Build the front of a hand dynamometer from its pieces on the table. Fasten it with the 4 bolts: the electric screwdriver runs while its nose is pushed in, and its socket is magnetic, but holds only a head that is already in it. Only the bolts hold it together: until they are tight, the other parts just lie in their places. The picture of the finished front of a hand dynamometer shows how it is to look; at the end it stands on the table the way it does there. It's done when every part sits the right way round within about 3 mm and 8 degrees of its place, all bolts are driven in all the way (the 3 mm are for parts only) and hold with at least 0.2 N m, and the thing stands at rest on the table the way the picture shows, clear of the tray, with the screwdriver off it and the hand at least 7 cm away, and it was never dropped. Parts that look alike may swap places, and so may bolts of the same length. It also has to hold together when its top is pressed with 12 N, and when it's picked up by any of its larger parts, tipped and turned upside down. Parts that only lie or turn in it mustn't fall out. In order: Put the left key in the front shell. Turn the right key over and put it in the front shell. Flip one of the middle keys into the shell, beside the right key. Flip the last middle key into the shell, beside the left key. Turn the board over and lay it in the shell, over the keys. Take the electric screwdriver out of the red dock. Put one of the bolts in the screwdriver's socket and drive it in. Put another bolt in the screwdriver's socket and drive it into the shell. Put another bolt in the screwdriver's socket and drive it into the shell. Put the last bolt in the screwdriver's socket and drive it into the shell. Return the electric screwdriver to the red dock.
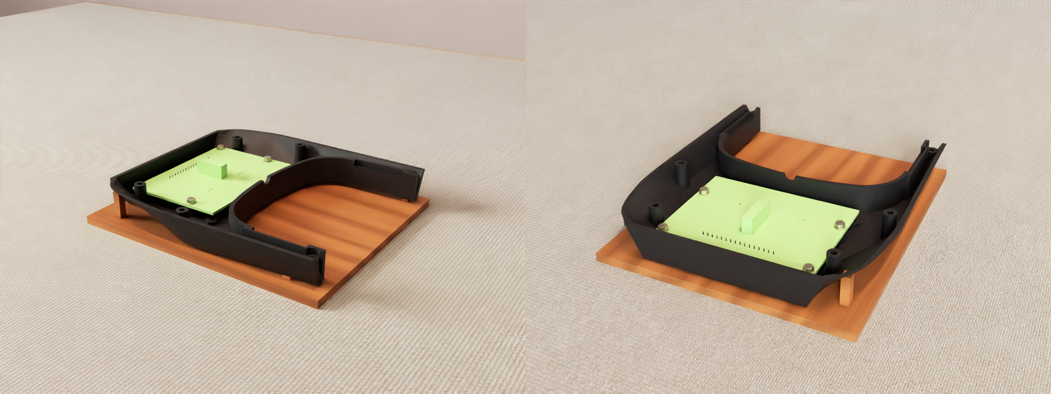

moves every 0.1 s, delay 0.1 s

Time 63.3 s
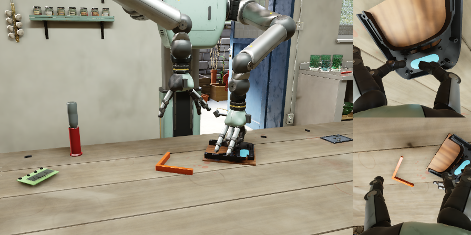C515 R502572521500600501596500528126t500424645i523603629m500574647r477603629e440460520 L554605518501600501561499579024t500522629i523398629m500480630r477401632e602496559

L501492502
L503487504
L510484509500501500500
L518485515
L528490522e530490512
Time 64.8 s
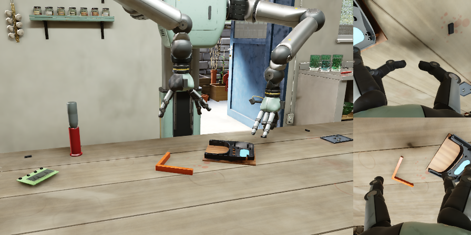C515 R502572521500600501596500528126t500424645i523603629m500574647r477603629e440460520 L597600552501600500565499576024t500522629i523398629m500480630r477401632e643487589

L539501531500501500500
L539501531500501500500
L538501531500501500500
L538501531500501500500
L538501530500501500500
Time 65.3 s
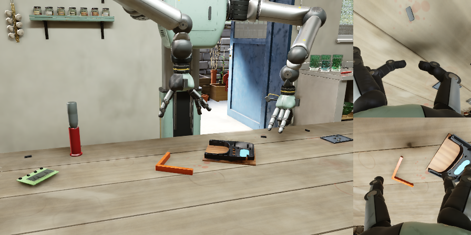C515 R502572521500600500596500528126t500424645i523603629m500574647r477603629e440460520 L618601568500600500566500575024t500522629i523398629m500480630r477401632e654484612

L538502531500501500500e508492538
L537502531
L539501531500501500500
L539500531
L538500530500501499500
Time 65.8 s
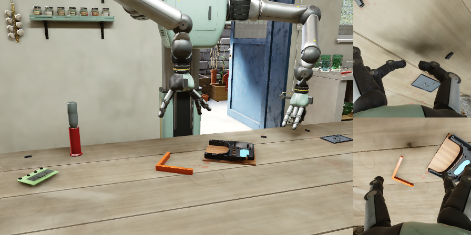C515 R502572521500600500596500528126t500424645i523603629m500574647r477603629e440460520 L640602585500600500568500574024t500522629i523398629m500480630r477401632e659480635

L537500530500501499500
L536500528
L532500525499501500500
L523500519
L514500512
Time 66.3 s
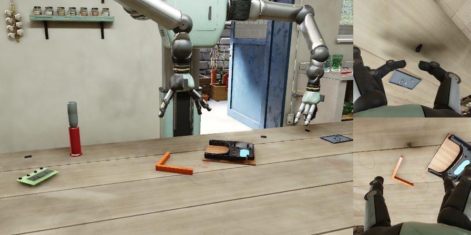C515 R502572521500600500596500528126t500424645i523603629m500574647r477603629e440460520 L657602599500600500569500572024t500522629i523398629m500480630r477401632e658477652

L506500505
L501499502
hold
hold
hold
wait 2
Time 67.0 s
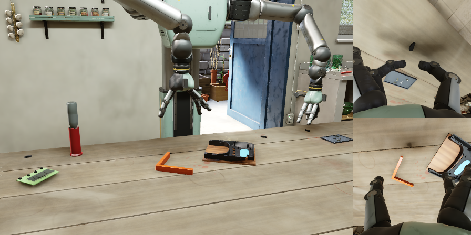C515 R502572521500600500596500528126t500424645i523603629m500574647r477603629e440460520 L661603602500600499569500572024t500522629i523398629m500480630r477401632e657477655

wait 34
L499499501500501500500t500498500m500501501r500497497
L497501501500504500500m500501500
L496504502500508500500t500497498i500502502m500504498r500499499
L495508503500512500500t500495498i500505504m500507497r500502502
L494512503500514500500i500506505m500507497r500505504
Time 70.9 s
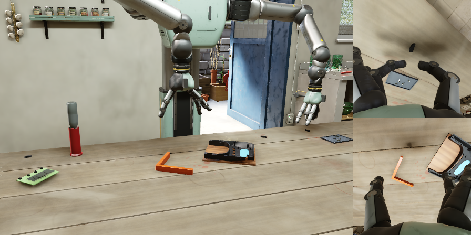C515 R502572521500600500596500528126t500424645i523603629m500574647r477603629e440460520 L661604602500600500573500568021t500521629i523398629m500481630r477401633e657477654

L494515502500512500500i500506505r500506504
L496517502500509499500t500497499i500506505m500504499r500506504
L497514502500505499500t500502502i500494495m500496503r500493494
L498509502i500493494m500495503r500489491
L499504500
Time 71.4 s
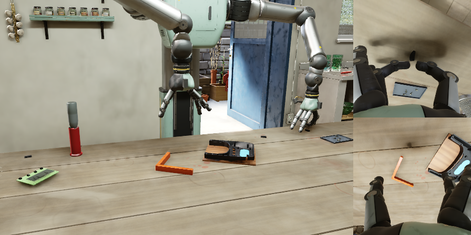C515 R502572521500600500596500528126t500424645i523603629m500574647r477603629e440460520 L659612603501600500585499553010t500516628i523405635m500488628r477408637e658480649

Lt500501500
hold
hold
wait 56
L499502501
L498507501
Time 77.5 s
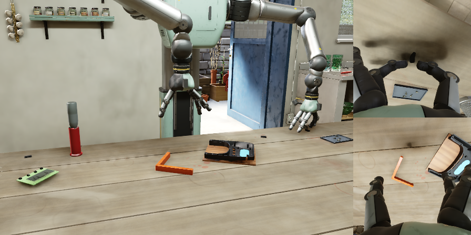C515 R502572521500600500596500528126t500424645i523603629m500574647r477603629e440460520 L659613603501600500585499553017t500518629i523398629m500483630r477397629e658480648

L498508501
L498506500
L499503501
L499502501
hold
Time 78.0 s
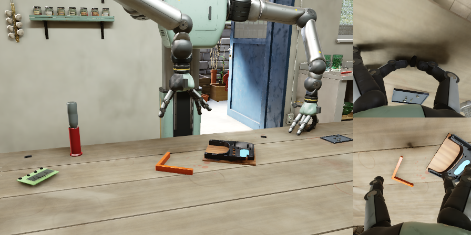C515 R502572521500600500596500528126t500424645i523603629m500574647r477603629e440460520 L658617603501600500585499553017t500518629i523398629m500483630r477397629e658482646

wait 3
Lm500499501
hold
hold
Lt500499501m500500501
Lt500495501m500504501
hold
Lt500495500m500505500
Lt500496500m500505500
Lt500497500m500505500
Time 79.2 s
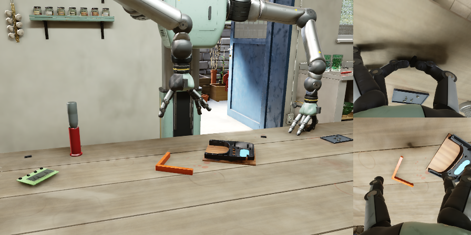C515 R502572521500600500596500528126t500424645i523603629m500574647r477603629e440460520 L658617603501600500585499553010t500514629i523398629m500487631r477397629e658482645

Lt500497500m500502500
Lt500500498i500501501m500503498r500501501
Lt500499498i500504503m500504497r500505504
Li500505504r500506505
Lt500497499i500506505m500505498r500506505
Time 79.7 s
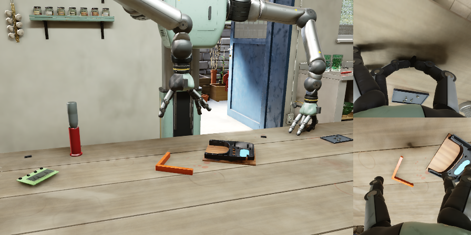C515 R502572521500600500596500528126t500424645i523603629m500574647r477603629e440460520 L658617603501600500585499553007t500513629i523399630m500489630r477398630e658482645

Li500505504r500506505
L500499501500500500500i500506504r500506505
Li500506505r500506505
Li500506504r500506505
Lr500506505
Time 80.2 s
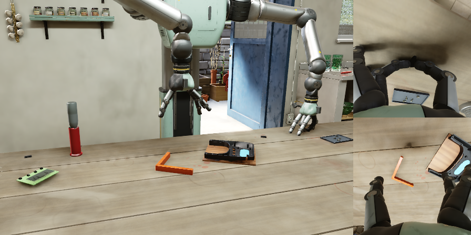C515 R502572521500600500596500528126t500424645i523603629m500574647r477603629e440460520 L658617603500600499585501553006t500513629i523403633m500489631r477402633e658482646

Li500507505r500505504
Li500505504r500504503
hold
Li500506504
hold
Li500507504
L501501502i500506504
Li500505504
Li500504503
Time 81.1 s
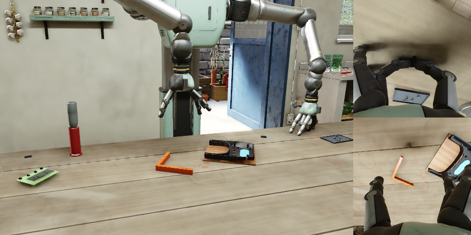C515 R502572521500600500596500528126t500424645i523603629m500574647r477603629e440460520 L658617603499600499585501553006t500513629i523405635m500489631r477404635e658482646

Li500505504
Li500507504
hold
hold
Li500505504
Li500504503
hold
Li500507504
hold
Li500506504
Li500504503
hold
Li500505503
Li500506504
L500501502
Li500505503
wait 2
Li500504503
Li500503503
hold
Li500505504
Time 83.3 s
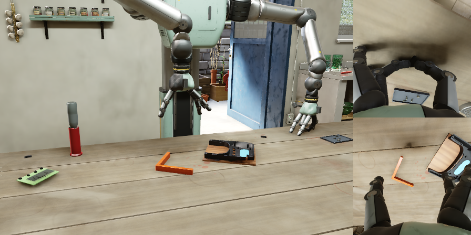C515 R502572521500600500596500528126t500424645i523603629m500574647r477603629e440460520 L658617603499600499585502553006t500513629i523405635m500489631r477404635e658482646

Li500507504
Li500506504
Li500507504
Li500506504
Rt500502500m500499500 Lt500497498m500506497
R501500501500498497500t500505500m500495500 L500500502t500494497m500509495r500503502
R502500501501495495500t500508500m500492500 L500497502t500493496i500507504m500511494r500504503
R503500502502492491500t500510500m500490500 L500490502r500505504
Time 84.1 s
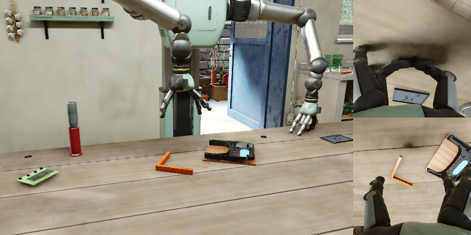C515 R503572521503600501595497530125t500428645i523603629m500570647r477603629e439460521 L658617603499600499585502553006t500513629i523406636m500489631r477406636e658482646

R505500503502489488500t500510500m500489500 L500481501i500507504
R506500503502487486500t500509500m500489500 L498471499500500499500i500506503r500502501
R506501503502486484500t500507499m500489499 L496464498500500501500i500505503
R506501503501486483500t500506499m500489499 L490466494499500504500i500504503
R506501503500486484500t500506500m500489500 L482472489498499507500i500503502r500503502
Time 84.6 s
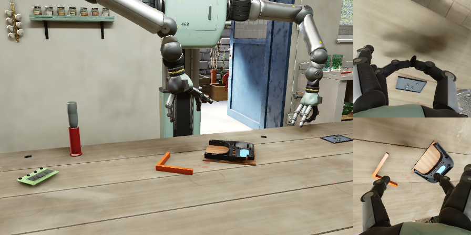C515 R507573522525596508583474550096t500441645i523603629m500554647r477603629e426464524 L658603602499600499585502553006t500513629i523416641m500489631r477411640e657477654

R507501503499486484500t500507500m500489497 L474479482497499511500i500505503r500505503
R508501503498487483500t500508500m500489492 L467486478496500515500i500505503
R507502503498488483500t500509500m500488488 L463490475496500517500r500502501
R507501502497488483500t500509498m500489487e485511509 L462491476496499517500r500502501
R507501503496488482500t500509495m500490491 L461490476495499517500e502503487
